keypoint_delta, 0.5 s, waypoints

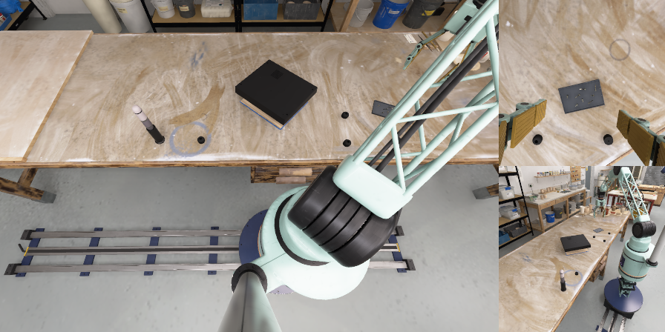R 741 582 708, -6 100 -6, 71 0 -71, 130. Base. Head -26 65. Camera 803, 0 91 42, 100 0 0

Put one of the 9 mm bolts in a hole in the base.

R501643500
